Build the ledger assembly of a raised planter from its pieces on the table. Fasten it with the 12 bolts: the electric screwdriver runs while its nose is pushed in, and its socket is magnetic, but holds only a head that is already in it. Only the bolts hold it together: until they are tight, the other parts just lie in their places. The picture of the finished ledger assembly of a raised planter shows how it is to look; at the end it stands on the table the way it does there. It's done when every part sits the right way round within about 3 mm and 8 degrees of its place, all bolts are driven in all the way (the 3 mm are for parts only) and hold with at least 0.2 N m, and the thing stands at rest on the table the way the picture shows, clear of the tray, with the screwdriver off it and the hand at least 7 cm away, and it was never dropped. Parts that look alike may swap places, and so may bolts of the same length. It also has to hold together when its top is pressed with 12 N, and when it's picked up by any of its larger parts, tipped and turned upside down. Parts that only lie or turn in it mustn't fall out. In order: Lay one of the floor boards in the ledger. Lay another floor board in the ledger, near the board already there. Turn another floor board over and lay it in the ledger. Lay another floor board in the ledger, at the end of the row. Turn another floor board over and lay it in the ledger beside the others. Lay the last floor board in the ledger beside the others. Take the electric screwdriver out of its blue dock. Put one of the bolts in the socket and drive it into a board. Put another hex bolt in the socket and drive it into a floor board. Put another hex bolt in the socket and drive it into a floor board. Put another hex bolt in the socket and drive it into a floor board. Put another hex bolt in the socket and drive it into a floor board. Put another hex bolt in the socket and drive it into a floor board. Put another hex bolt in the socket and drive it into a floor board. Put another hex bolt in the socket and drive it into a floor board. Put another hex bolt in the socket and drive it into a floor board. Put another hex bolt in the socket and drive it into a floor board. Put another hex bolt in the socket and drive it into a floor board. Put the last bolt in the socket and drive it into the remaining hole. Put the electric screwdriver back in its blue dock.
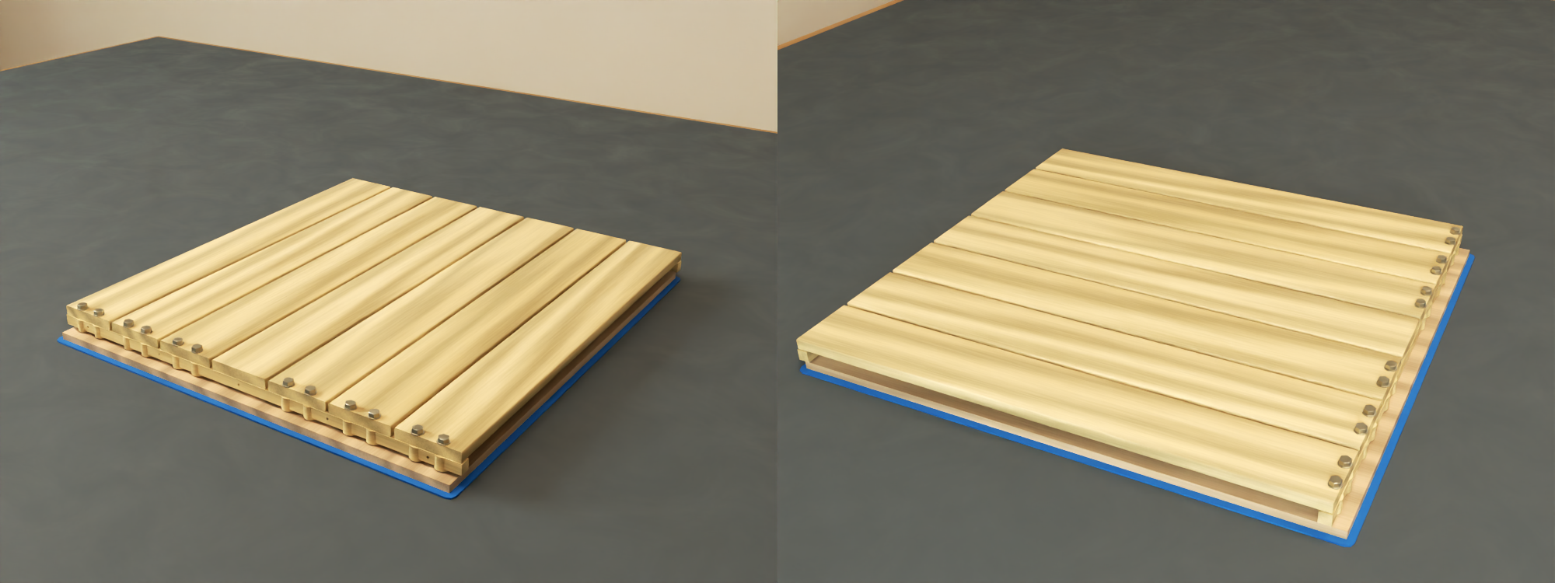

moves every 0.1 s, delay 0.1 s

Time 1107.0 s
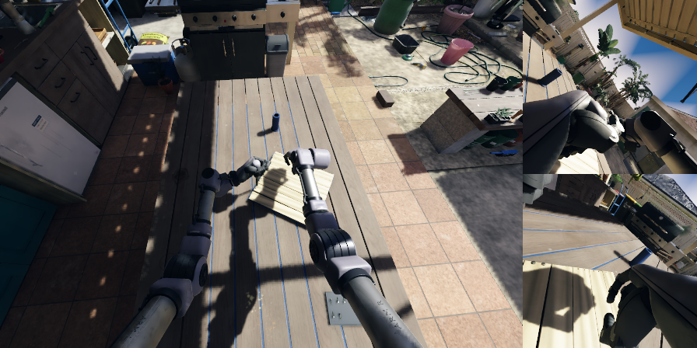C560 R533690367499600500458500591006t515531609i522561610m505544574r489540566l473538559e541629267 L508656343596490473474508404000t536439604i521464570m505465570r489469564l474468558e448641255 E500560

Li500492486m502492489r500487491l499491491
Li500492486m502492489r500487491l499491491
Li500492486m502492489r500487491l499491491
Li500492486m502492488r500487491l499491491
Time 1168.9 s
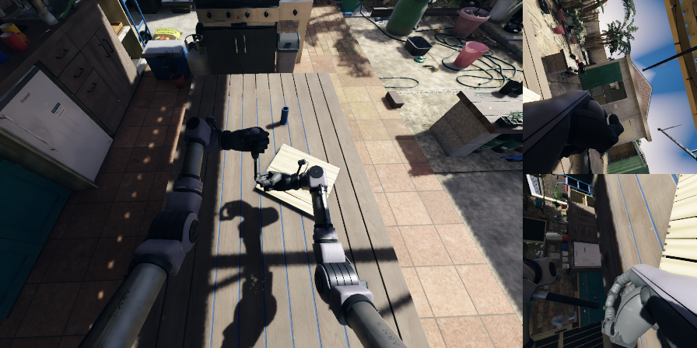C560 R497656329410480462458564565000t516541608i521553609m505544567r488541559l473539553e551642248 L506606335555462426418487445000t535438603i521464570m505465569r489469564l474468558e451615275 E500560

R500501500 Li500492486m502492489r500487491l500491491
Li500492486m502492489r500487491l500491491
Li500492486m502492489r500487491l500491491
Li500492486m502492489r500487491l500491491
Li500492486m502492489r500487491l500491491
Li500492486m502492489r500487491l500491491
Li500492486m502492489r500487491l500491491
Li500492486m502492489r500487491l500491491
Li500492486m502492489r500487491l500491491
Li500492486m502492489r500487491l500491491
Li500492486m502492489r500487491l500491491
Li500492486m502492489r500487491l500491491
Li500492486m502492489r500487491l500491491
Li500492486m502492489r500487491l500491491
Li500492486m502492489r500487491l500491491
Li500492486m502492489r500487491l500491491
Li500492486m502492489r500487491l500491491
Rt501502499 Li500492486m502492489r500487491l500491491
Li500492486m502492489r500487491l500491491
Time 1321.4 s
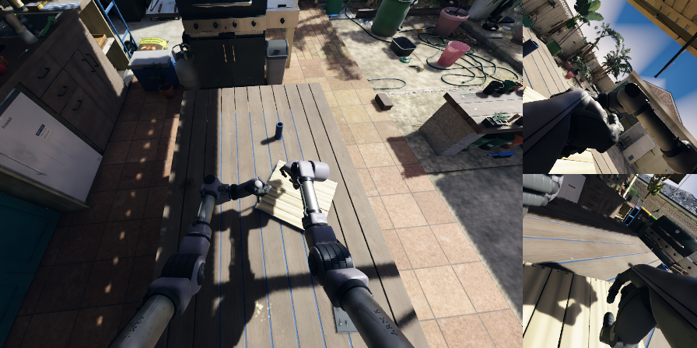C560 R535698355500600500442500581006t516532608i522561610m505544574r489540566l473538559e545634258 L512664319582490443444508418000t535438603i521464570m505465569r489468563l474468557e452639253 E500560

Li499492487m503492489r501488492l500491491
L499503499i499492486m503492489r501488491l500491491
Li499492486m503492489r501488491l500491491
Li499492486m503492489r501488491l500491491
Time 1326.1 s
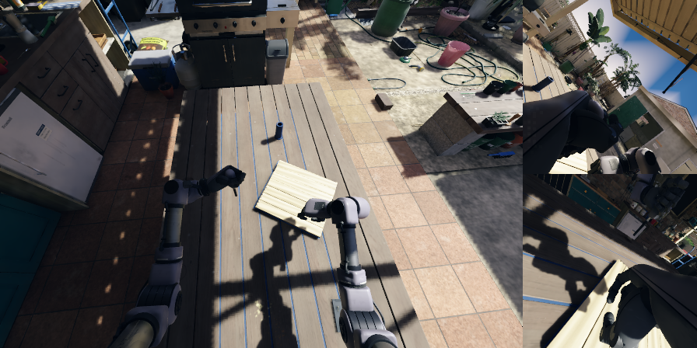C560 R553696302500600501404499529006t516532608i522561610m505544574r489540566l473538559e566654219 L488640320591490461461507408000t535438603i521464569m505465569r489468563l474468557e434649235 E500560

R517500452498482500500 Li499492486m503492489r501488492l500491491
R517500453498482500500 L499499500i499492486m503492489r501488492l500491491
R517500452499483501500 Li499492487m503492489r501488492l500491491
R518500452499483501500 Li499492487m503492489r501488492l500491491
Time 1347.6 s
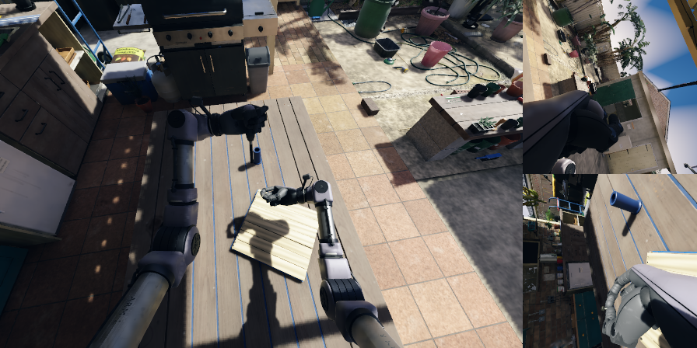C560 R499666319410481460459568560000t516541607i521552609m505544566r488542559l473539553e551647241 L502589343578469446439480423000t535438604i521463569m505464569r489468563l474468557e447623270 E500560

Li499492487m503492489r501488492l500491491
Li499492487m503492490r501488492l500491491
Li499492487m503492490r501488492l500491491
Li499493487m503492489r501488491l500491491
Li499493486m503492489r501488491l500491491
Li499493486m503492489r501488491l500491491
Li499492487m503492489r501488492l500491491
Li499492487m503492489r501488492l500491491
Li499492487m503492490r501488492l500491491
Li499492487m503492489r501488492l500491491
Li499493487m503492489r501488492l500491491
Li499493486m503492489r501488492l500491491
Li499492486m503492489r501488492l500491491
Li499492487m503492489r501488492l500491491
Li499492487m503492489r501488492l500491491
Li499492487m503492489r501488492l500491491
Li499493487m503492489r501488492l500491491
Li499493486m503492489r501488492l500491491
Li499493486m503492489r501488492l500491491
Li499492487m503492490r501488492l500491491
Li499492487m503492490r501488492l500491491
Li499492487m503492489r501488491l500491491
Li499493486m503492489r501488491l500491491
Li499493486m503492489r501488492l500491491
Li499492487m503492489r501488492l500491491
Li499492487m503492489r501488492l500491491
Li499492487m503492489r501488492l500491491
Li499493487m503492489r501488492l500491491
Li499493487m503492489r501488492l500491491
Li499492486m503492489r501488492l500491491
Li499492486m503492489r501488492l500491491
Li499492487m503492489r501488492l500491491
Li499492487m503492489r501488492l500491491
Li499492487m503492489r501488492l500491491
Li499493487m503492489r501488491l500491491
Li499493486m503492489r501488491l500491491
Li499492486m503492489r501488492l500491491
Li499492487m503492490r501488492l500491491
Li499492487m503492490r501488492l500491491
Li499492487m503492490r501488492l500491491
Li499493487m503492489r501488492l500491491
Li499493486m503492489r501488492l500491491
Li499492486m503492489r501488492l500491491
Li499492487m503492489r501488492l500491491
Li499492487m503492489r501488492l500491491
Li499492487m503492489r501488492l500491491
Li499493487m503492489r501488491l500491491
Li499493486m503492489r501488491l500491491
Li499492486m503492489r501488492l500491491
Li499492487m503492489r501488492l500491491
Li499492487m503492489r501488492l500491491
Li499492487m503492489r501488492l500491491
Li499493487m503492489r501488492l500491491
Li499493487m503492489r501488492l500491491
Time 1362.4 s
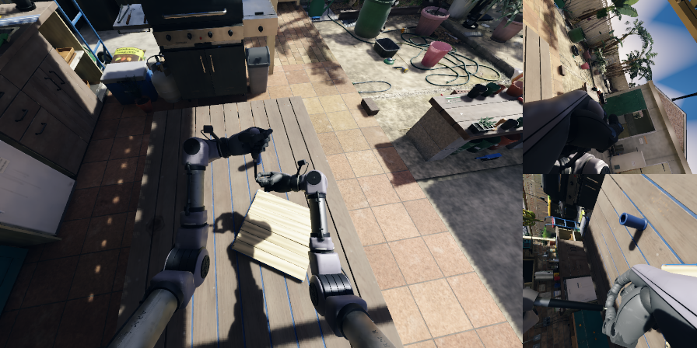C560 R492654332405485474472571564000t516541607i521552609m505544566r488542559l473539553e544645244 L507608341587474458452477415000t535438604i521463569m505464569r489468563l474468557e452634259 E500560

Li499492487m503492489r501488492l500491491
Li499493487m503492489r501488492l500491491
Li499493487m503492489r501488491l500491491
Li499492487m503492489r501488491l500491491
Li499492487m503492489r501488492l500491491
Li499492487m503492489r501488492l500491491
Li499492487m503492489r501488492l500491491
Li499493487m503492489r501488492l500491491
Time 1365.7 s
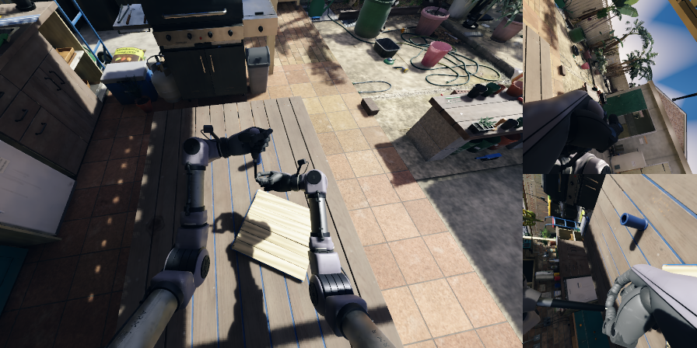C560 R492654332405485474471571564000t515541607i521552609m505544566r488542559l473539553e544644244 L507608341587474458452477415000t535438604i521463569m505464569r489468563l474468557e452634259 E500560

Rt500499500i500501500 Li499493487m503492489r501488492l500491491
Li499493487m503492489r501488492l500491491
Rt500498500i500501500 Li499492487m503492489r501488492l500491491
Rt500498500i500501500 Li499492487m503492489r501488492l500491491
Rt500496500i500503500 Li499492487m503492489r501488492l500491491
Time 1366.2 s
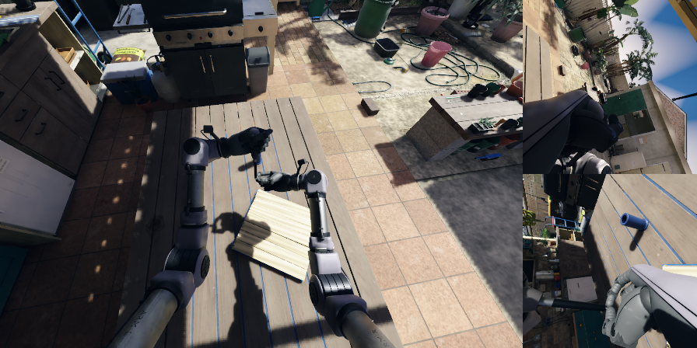C560 R492654332405485474471571564000t516540607i521553609m505544566r488542559l473539553e544644244 L507608341587474458452477415000t535438604i521463569m505464569r489468563l474468557e452634259 E500560

Rt500496500i501504500m500500501r500500501l500500501 Li499493487m503492489r501488492l500491491
Rt500496500i500504500m500499504r500499504l500499503 Li499493487m503492489r501488492l500491491
Rt500497501m500500505r500499505l500499504 Li499492486m503492489r501488492l500491491
R500501500m500500506r500499505l500499504 Li499492486m503492489r501488492l500491491
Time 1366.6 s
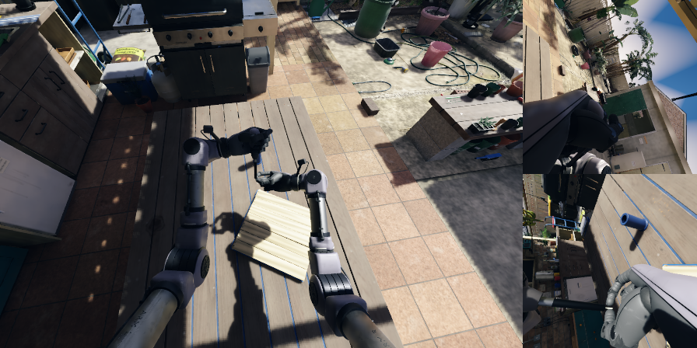C560 R492654332405485474472571564000t515535608i522558609m505544568r489541561l473538555e544644244 L507608341587474458452477415000t535438604i521463569m505464569r489468563l474468557e452634259 E500560

R504503501t500497501i500503501m500500504l500499503 Li499492487m503492489r501488491l500491491
R510505501r500500502 Li499492487m503492489r501488491l500491491
R524506501t500498500m500500501l500500501 L500499500i499492487m503492489r501488492l500491491
R536508500501500499500i500501500m500500501r500500501l500500501 Li499492487m503492489r501488492l500491491
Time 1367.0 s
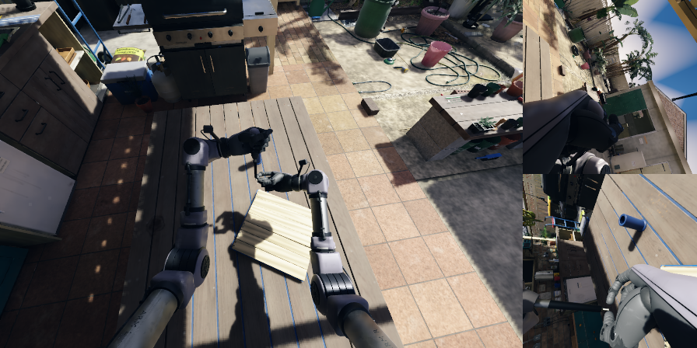C560 R494655332405485474472571564004t515533609i522560610m505544573r489540565l473537559e545645245 L507608341587474458452477415000t535438604i521463569m505464569r489468563l474468557e452634259 E500560

R539511503505497495500 Li499492487m503492489r501488492l500491491
R533512508509495492500 L500502500i499492487m503492489r501488492l500491491
R522511512510494490500 L500512499504498501500i499492487m503492489r501488492l500491491
R513511512511493488500 L501525497507497501500i499493487m503492489r501488492l500491491
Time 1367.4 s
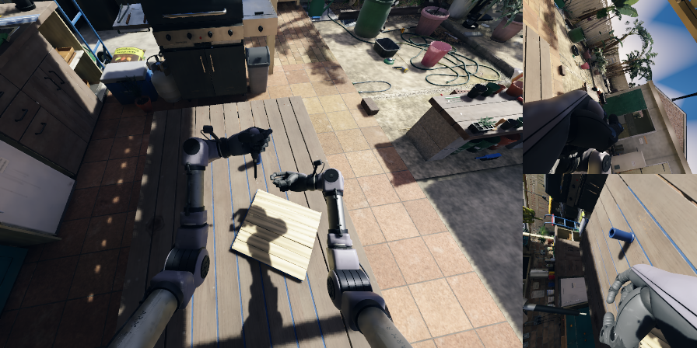C560 R510660333405493470474568568006t515532608i522561610m505544574r489540566l473537559e557643248 L507608341587474458452477415000t535438604i521463569m505464569r489468563l474468557e451635259 E500560

R508511511512492488500 L501536494509496501500i499493487m503492489r501488492l500491491
R506510512512492488500 L501541494511495501500i499492486m503492489r501488492l500491491
R505508513512493487500 L501543493512495501500i499492486m503492489r501488492l500491491
R505508512512493487500 L501542493512496501500i499492487m503492489r501488492l500491491
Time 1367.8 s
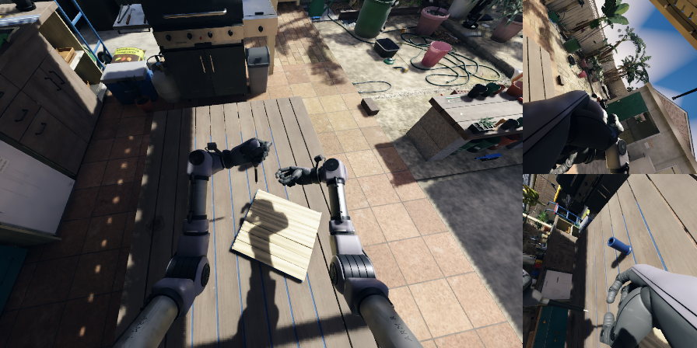C560 R514666338410516460476560577006t515532608i522561610m505544574r489540566l473537559e557638256 L507623339590480460458489410000t535438604i521463569m505464569r489468563l474468557e451639253 E500560

R505509512512493488500 L501542494511496502500i499492487m503492490r501488492l500491491
R506510512512493488500 L502540496509496502500i499492487m503492490r501488492l500491491
R506509511512493488500 L501536496507497501500i499492487m503492489r501488492l500491491
R505508511512493488500 L500532497505498501500i499493487m503492489r501488492l500491491
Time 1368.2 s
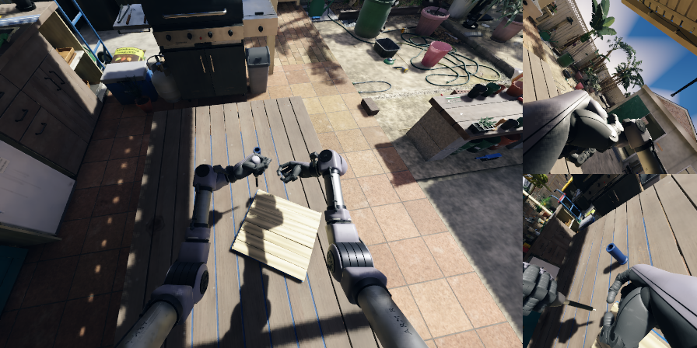C560 R518671344421542456478547585006t515532608i522561610m505544574r489540566l473537559e554631264 L508644336592488464464504407000t535438604i521463569m505464569r489468563l474468557e450641250 E500560

R505509511512493487500 L500529499503498501500i499493487m503492489r501488492l500491491
R506509511512493488500 L501523501i499492487m503492489r501488492l500491491
R507510510512493488500 L501513501i499492487m503492489r501488492l500491491
R507510509512492488500 L500505501i499492487m503492489r501488492l500491491
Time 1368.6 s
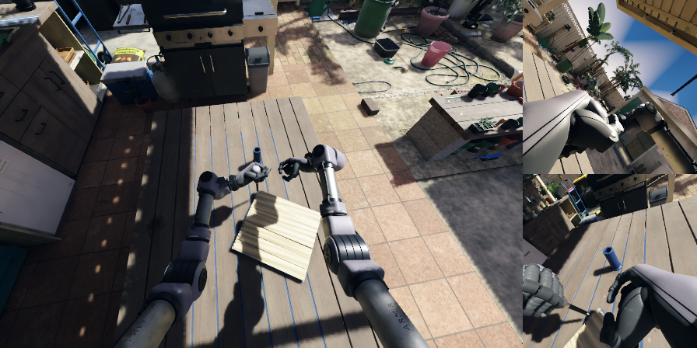C560 R520675348433561457476537590006t515532608i522561610m505544574r489540566l473537559e552629266 L508654336593489465466508406000t535438604i521463569m505464569r489468563l474468557e449640252 E500560

R505510509512493488500 Li499493487m503492489r501488492l500491491
R505510510512493488500 Li499493487m503492489r501488491l500491491
R506510510512493488500 Li499492487m503492489r501488491l500491491
R506510510512493488500 Li499492487m503492489r501488492l500491491
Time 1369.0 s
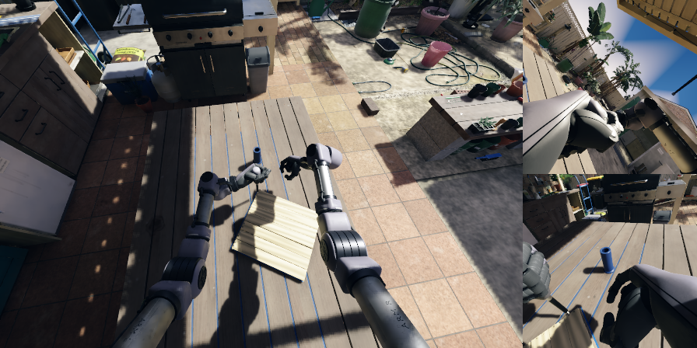C560 R524681352450579463471525592006t515532608i522561610m505544574r489540566l473537559e549627268 L508656336593489465466508406000t535438604i521463569m505464569r489468563l474468557e449639253 E500560

R505511509512493487500 Li499492487m503492490r501488492l500491491
R505511510512493488500 Li499492487m503492490r501488492l500491491
R506511510512493488500 Li499493487m503492489r501488492l500491491
R506510510512493488500 Li499493487m503492489r501488492l500491491
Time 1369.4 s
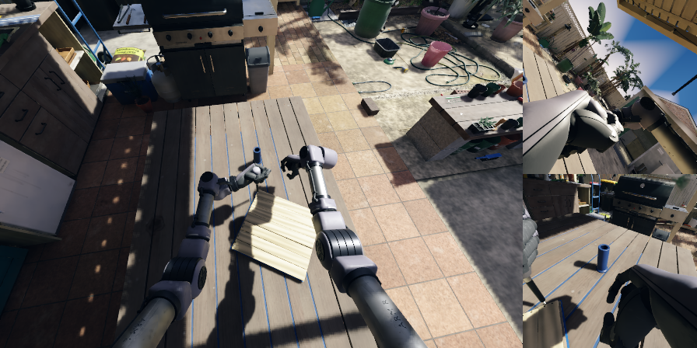C560 R527686357469592475464514592006t515532608i522561610m505544574r489540566l473537559e546626268 L508656336593489465466507406000t535438604i521463569m505464569r489468563l474468557e449640253 E500560

R505511510512493488500 Li499492487m503492489r501488492l500491491
R505511509512493488500 Li499492487m503492489r501488492l500491491
R505510509512493488500 Li499492487m503492489r501488492l500491491
R504511507511493489500 Li499493487m503492489r501488492l500491491
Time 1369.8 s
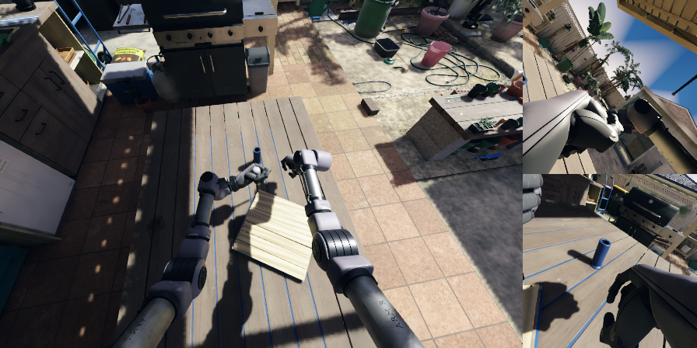C560 R530691362489599490456504590006t515532608i522561610m505544574r489540566l473537559e544626268 L508656336593489465466507406000t535438604i521463569m505464569r489468563l474468557e449640253 E500560

R502506504506496494500 Li499493487m503492489r501488492l500491491
R501502501502499498500 Li499492487m503492489r501488492l500491491
R501499501 Li499492487m503492489r501488492l500491491
Li499492487m503492489r501488492l500491491
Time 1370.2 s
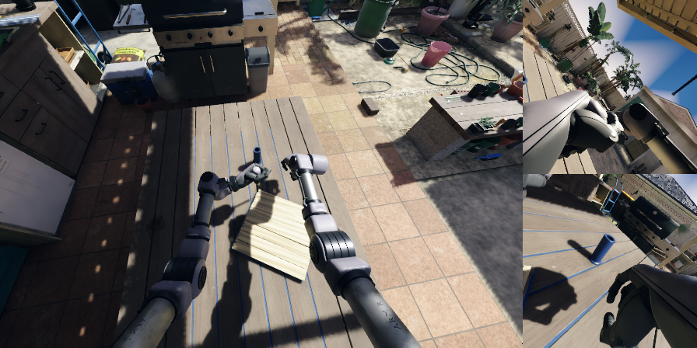C560 R532694365499600500450500587006t515532608i522561610m505544574r489540566l473537559e543627267 L508656336593489465466507406000t535438604i521463569m505464569r489468563l474468557e449640253 E500560

Li499493487m503492489r501488492l500491491
Li499493487m503492489r501488492l500491491
Li499492487m503492490r501488492l500491491
Li499492487m503492490r501488492l500491491
Li499492487m503492489r501488492l500491491
Li499493487m503492489r501488492l500491491
Li499493487m503492489r501488492l500491491
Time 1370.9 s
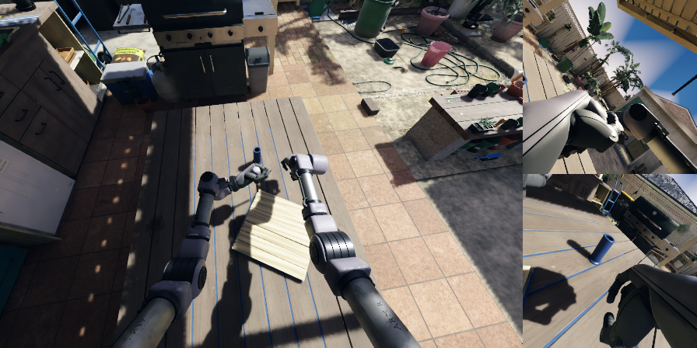C560 R532694365499600500450500587006t515532608i522561610m505544574r489540566l473537559e543627267 L508656336593489465466507406000t535438604i521463569m505464569r489468563l474468557e449640253 E500560

Li499493487m503492489r501488491l500491491
Li499492487m503492489r501488491l500491491
Li499492487m503492489r501488492l500491491
Li499492487m503492490r501488492l500491491
Li499492487m503492490r501488492l500491491
Li499493487m503492489r501488492l500491491
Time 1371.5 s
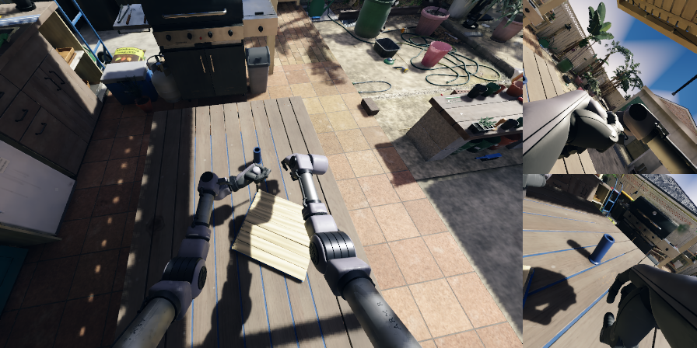C560 R532694365499600500450500587006t515532608i522561610m505544574r489540566l473537559e543627267 L508656336593489465466507406000t535438604i521463569m505464569r489468563l474468557e449640253 E500560

Li499493487m503492489r501488492l500491491
Li499492487m503492489r501488492l500491491
Li499492487m503492489r501488492l500491491
Li499492487m503492489r501488492l500491491
Li499493487m503492489r501488492l500491491
Li499493487m503492489r501488492l500491491
Li499492487m503492489r501488492l500491491
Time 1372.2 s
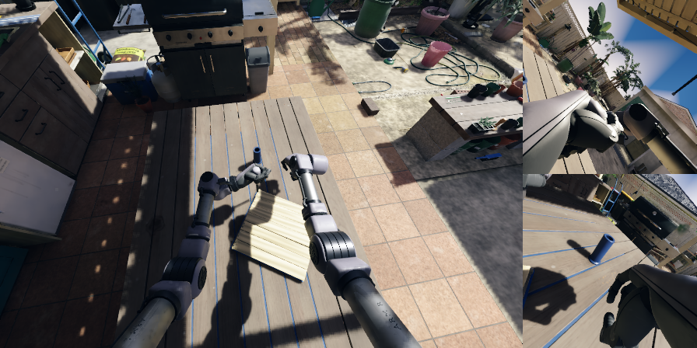C560 R532694365499600500450500587006t515532608i522561610m505544574r489540566l473537559e543627267 L508656336593489465466507406000t535438604i521463569m505464569r489468563l474468557e449640253 E500560

Li499492487m503492489r501488492l500491491
Li499492487m503492489r501488492l500491491
Li499493487m503492489r501488492l500491491
Li499493487m503492489r501488492l500491491
Li499492487m503492489r501488492l500491491
Li499492487m503492489r501488492l500491491
Li499492487m503492489r501488492l500491491
Li499493487m503492489r501488492l500491491
Li499493487m503492489r501488492l500491491
Li499492487m503492489r501488492l500491491
Li499492487m503492489r501488492l500491491
Li499492487m503492489r501488492l500491491
Li499493487m503492489r501488492l500491491
Li499493487m503492489r501488492l500491491
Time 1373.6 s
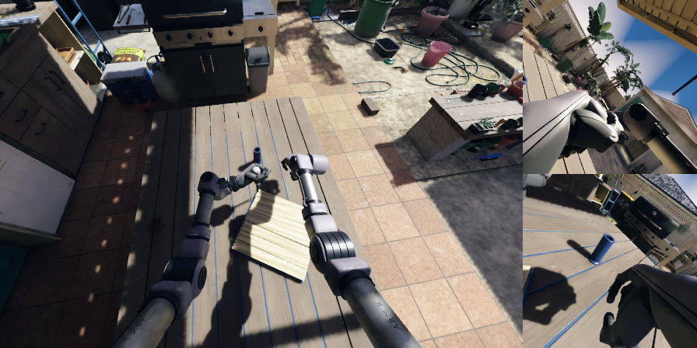C560 R532694365499600500450500587006t515532608i522561610m505544574r489540566l473537559e543627267 L508656336593489465466507406000t535438604i521463569m505464569r489468563l474468557e449640253 E500560

Li499492487m503492489r501488491l500491491
Li499492487m503492489r501488491l500491491
Li499492487m503492490r501488492l500491491
Li499493487m503492490r501488492l500491491
Li499493487m503492490r501488492l500491491
L499502499i499492487m503492489r501488492l500491491
L497505498i499492487m503492489r501488492l500491491
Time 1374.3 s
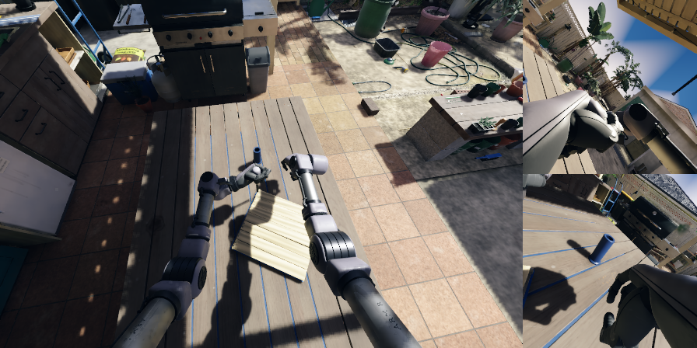C560 R532694365499600500450500587006t515532608i522561610m505544574r489540566l473537559e543627267 L508656336593489465466508406000t535438604i521463569m505464569r489468563l474468557e449640253 E500560

L497506498i499492487m503492489r501488492l500491491
L499505499i499493487m503492489r501488492l500491491
Li499493487m503492489r501488492l500491491
Li499492487m503492489r501488492l500491491
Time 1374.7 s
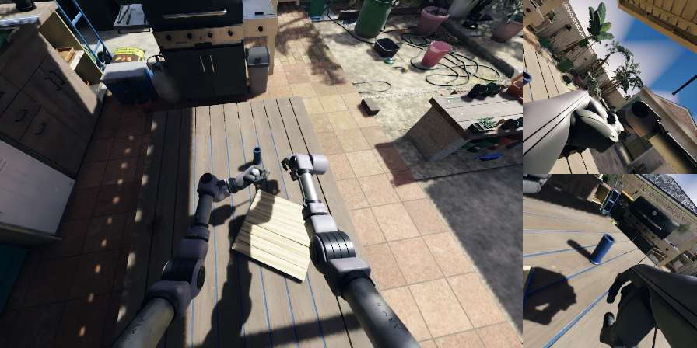C560 R532694365499600500450500587006t515532608i522561610m505544574r489540566l473537559e543627267 L507658335593489465466507406000t535438604i521463569m505464569r489468563l474468557e448640253 E500560

Li499492487m503492489r501488492l500491491
Li499492487m503492489r501488492l500491491
Li499493487m503492489r501488492l500491491
Li499493487m503492489r501488492l500491491
Li499493487m503492489r501488492l500491491
Li499492487m503492489r501488492l500491491
Li499492487m503492489r501488492l500491491
Li499492487m503492489r501488492l500491491
Li499493487m503492489r501488492l500491491
Li499493487m503492489r501488492l500491491
